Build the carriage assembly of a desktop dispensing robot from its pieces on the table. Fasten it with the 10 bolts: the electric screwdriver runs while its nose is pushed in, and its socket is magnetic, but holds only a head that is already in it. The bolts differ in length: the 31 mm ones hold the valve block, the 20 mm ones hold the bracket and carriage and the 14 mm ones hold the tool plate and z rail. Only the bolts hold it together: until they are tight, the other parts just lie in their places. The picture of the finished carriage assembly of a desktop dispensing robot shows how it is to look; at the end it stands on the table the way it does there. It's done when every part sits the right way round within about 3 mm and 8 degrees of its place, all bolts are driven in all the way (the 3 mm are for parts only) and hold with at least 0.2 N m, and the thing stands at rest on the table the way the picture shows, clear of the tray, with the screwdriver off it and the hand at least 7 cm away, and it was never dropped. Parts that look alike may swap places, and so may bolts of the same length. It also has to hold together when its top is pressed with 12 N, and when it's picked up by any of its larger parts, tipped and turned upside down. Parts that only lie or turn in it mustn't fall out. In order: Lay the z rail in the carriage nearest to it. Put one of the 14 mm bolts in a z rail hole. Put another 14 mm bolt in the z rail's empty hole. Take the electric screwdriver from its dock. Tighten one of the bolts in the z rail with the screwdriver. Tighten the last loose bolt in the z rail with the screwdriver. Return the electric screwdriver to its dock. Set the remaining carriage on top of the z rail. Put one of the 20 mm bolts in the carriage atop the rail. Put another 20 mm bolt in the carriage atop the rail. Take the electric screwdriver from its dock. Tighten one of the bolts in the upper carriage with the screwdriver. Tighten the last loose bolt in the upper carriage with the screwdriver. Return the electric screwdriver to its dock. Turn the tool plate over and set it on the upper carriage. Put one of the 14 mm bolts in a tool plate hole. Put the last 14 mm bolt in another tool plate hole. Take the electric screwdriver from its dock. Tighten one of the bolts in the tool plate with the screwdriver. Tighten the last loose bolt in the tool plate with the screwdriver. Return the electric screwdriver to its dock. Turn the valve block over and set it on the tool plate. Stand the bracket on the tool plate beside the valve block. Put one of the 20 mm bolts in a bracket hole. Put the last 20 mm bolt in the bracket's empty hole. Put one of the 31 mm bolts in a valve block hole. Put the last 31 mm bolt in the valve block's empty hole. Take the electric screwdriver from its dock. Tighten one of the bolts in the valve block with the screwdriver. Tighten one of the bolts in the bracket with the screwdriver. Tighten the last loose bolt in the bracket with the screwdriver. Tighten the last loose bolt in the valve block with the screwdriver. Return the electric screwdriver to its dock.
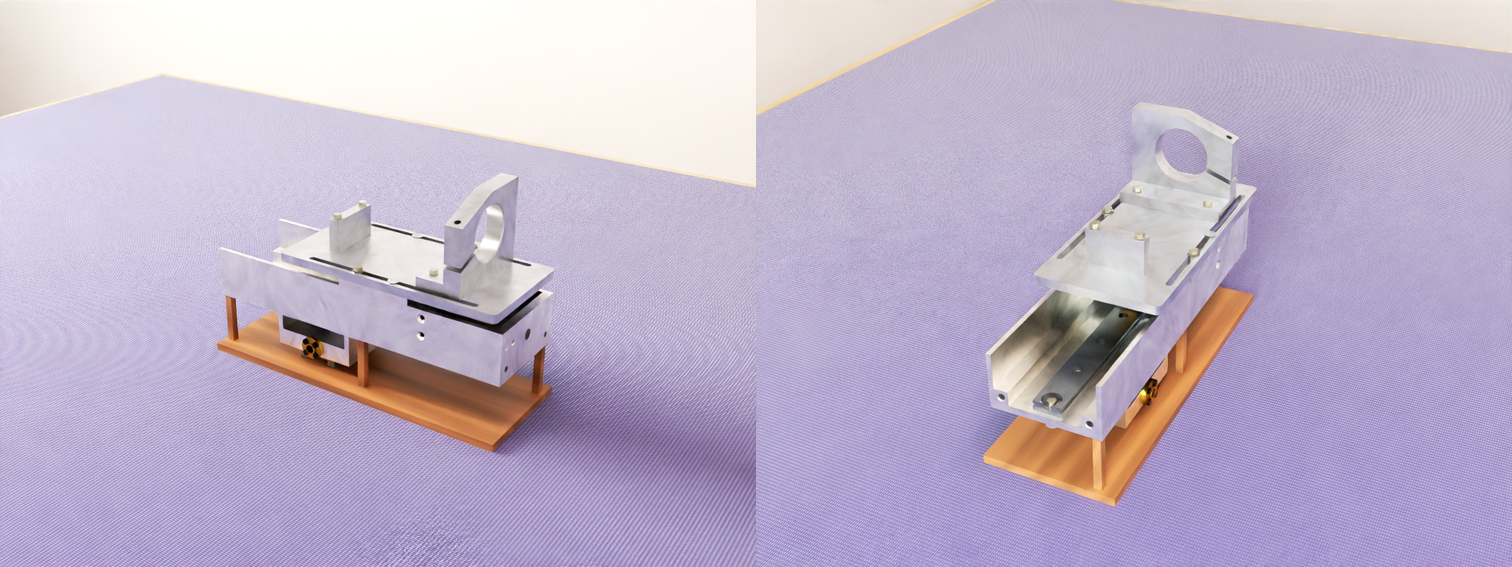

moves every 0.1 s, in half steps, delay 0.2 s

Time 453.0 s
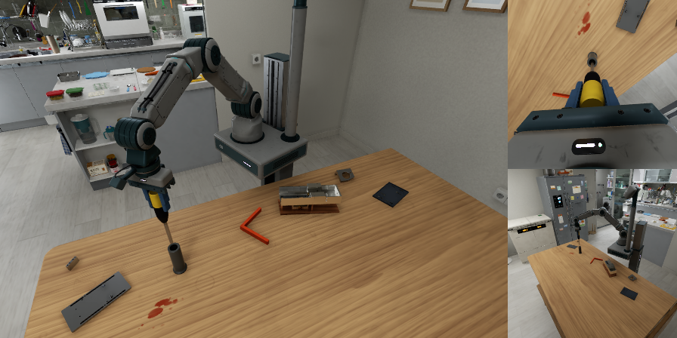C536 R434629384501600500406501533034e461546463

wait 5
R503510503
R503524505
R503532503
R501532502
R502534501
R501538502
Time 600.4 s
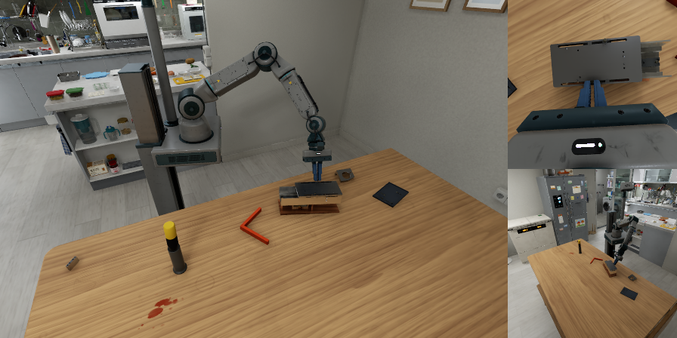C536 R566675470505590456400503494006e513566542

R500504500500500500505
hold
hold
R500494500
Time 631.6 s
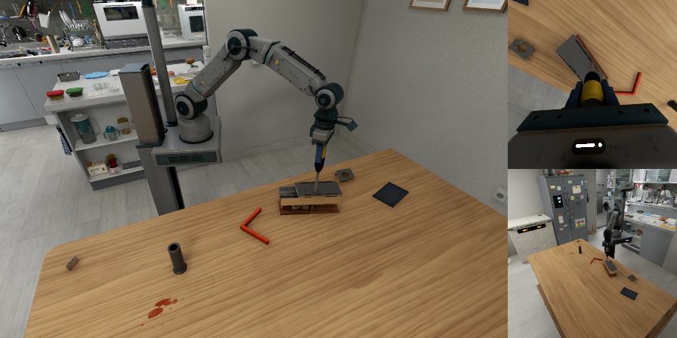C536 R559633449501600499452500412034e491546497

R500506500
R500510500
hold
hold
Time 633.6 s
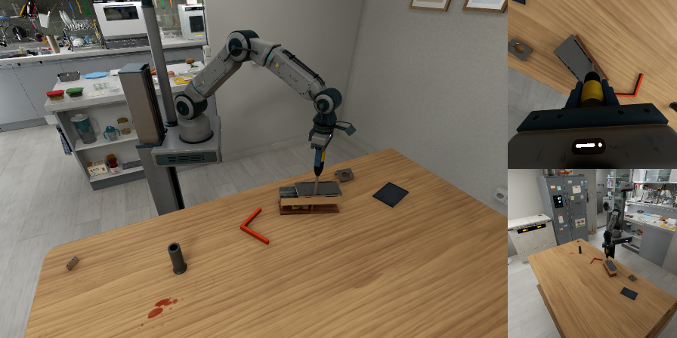C536 R559637449501600499452500412034e492547497

hold
R499510502
hold
hold
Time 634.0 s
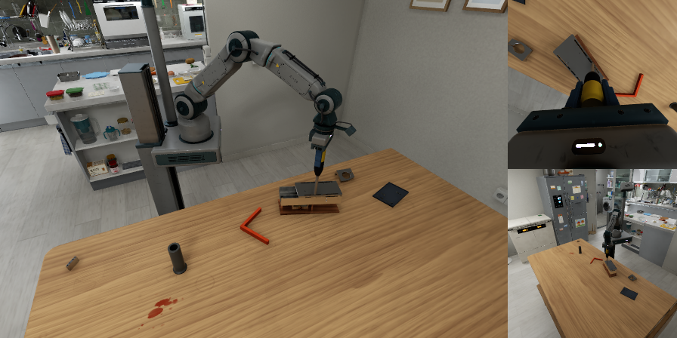C536 R559638449501600499452500412034e492547496

R500510500
hold
hold
hold
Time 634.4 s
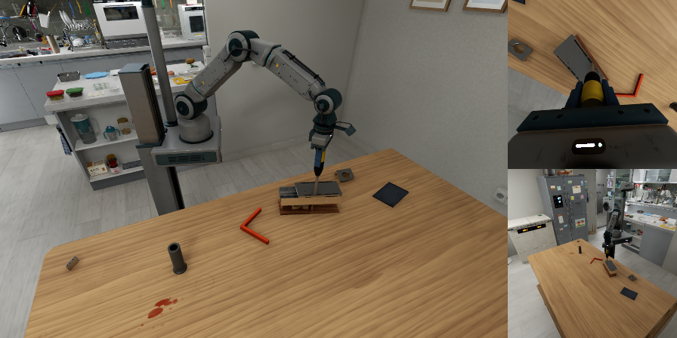C536 R559638449501600499452500412034e492547497

R499510502
hold
hold
R500510500
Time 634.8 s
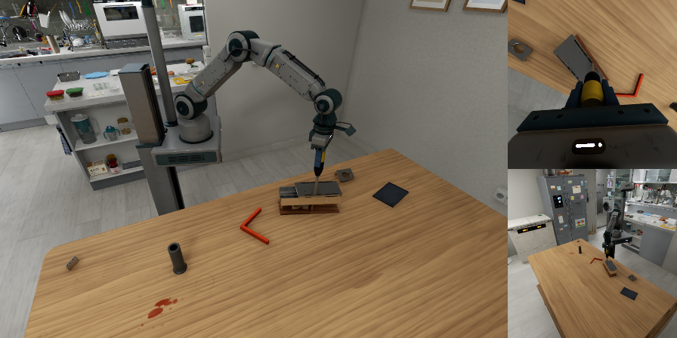C536 R559638449501600499452500412034e492547496

hold
hold
hold
R499512502
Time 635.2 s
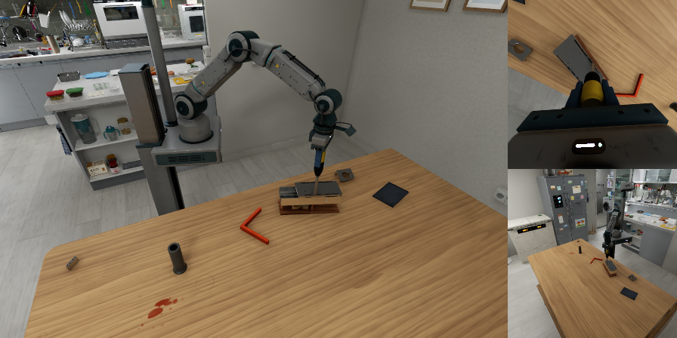C536 R559638449501600499452500412034e492547496

hold
hold
R500508500
R500510500
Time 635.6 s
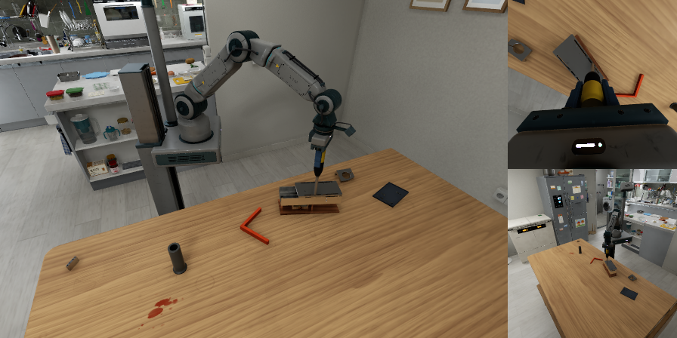C536 R559638449501600499452500412034e492547497

hold
hold
hold
hold
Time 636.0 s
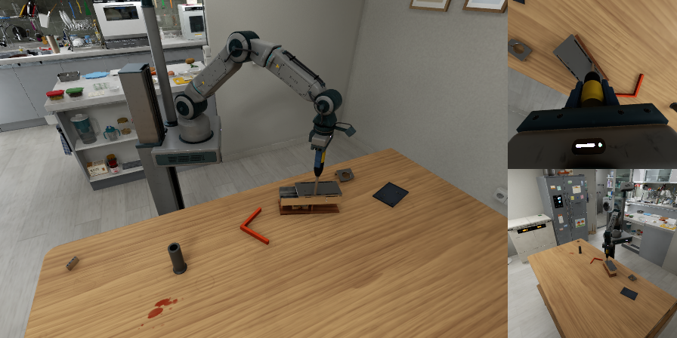C536 R559638449501600499452500412034e492547496

hold
R498512501
hold
hold
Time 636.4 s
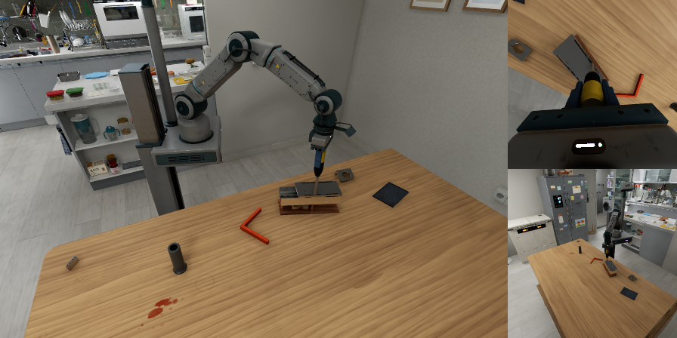C536 R559638449501600499452500412034e492547496

R501510502
hold
hold
hold
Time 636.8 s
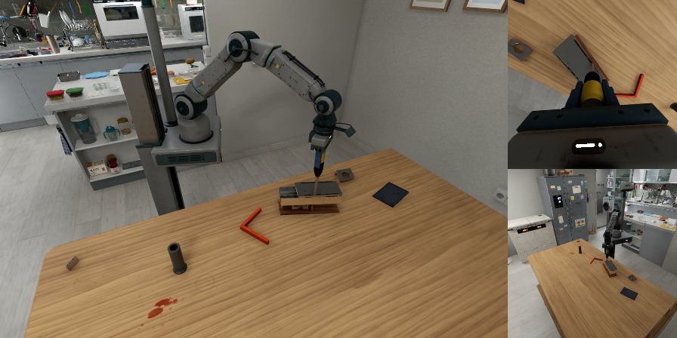C536 R559639449501600499452500412034e492547496

hold
hold
hold
hold
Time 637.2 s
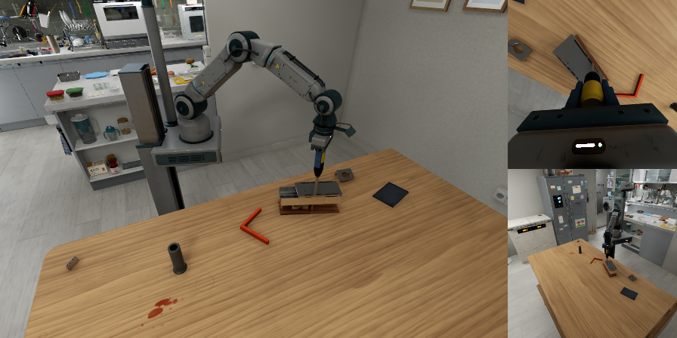C536 R559639449501600499452500412034e492547496

hold
hold
hold
R498510501
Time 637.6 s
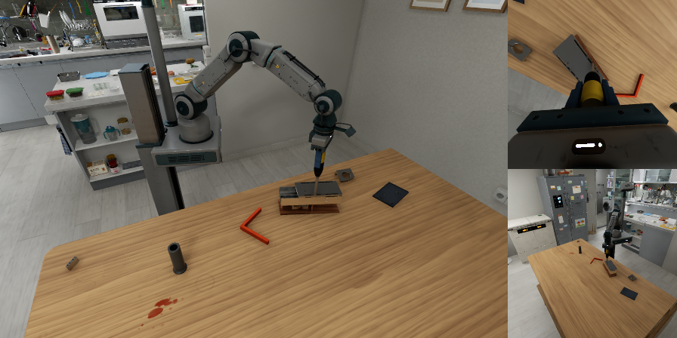C536 R559639449501600499452500412034e492547496

hold
hold
R501510502
hold
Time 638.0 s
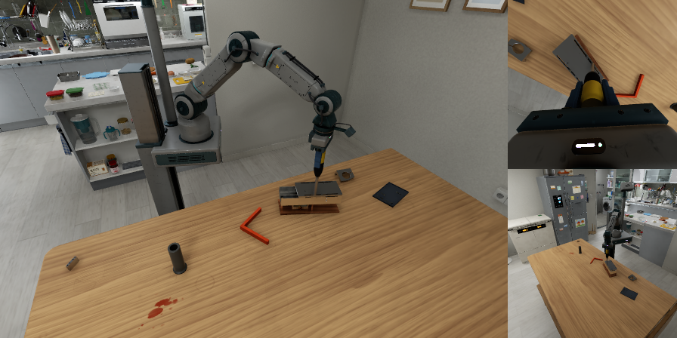C536 R559639449501600499452500412034e492547496

hold
hold
R498512501
hold
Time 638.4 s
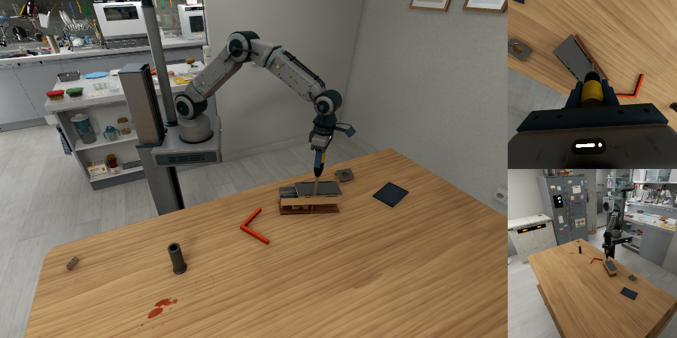C536 R559639449501600499452500412034e492547496

hold
R501510502
hold
hold
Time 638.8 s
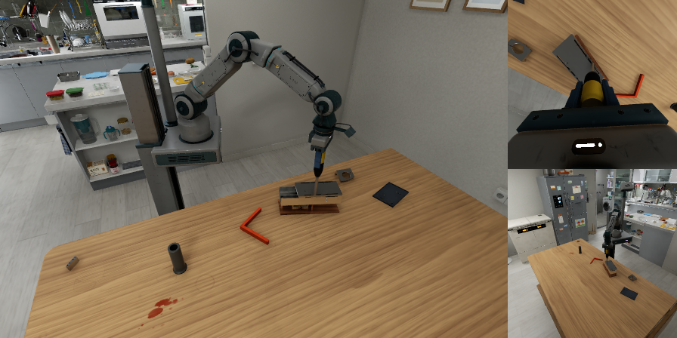C536 R559639449501600499452500412034e492547496

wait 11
R498508501
R498498501
R498486501
R489468497501502502500
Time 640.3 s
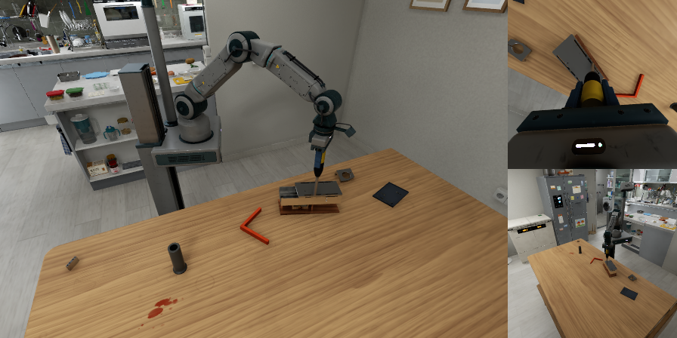C536 R559639449501600499452500412034e492547496

R474450488501506502500
R446446475500512500500
R424462463502516499500
R411476454502518499500
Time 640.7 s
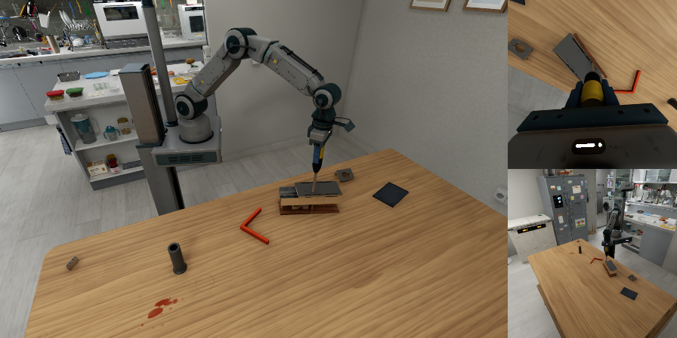C536 R555632448501600499450500413034e490545497

R406484453500520500500
R406488451500522500500
R405492449500524500500
R406496444500526500500
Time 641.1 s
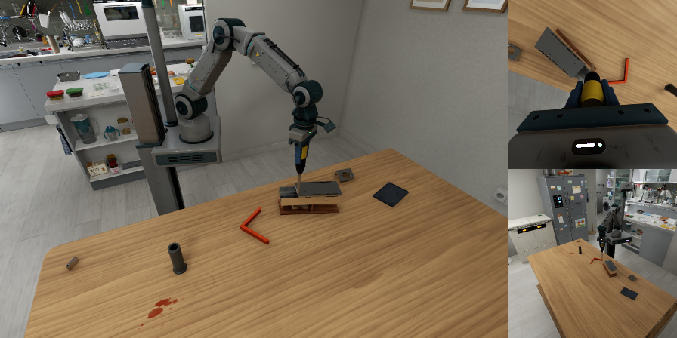C536 R538627439501600500439500421034e480537496

R407498446501528502500
R408498450501528502500
R410498452500528500500
R410496452500528500500
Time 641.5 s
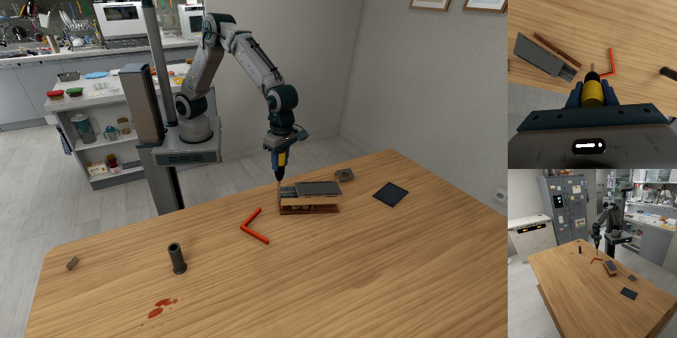C536 R519627428501600500425501434034e472534494

R408494450500528500500
R406494451500528500500
R403494454500528500500
R405492455501528502500
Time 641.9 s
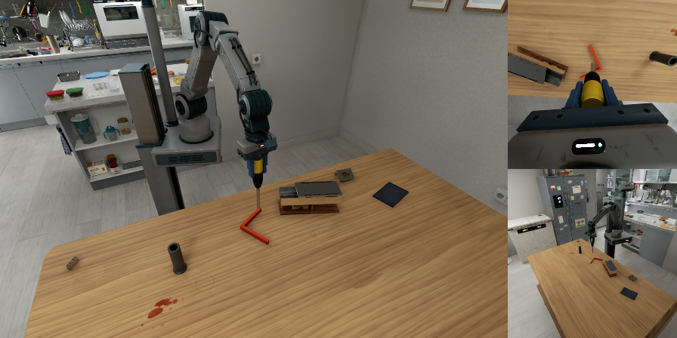C536 R500627418501600500414501450034e466532491

R407490455501530502500
R409490454500528500500
R407490455500528500500
R406492453500526500500
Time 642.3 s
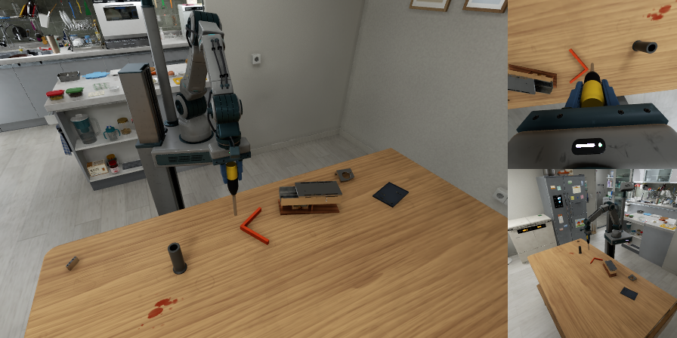C536 R481625409501600500405501469034e461532487

R410496452500526500500
R412498451500526500500
R412496449498524501500
R407496448498522501500
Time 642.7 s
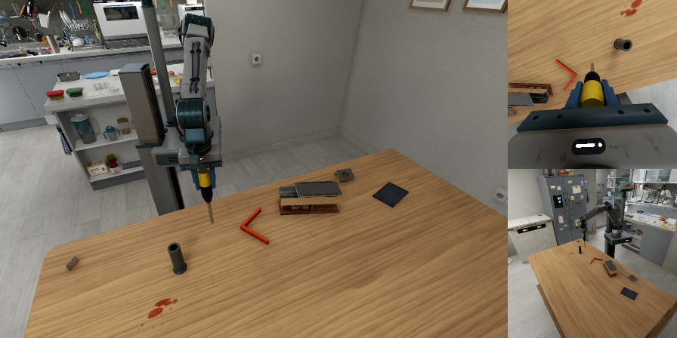C536 R462624399501600500401501487034e456533481

R406500451500520500500
R413508455500518500500
R430516463500514500500
R454522477501508502500
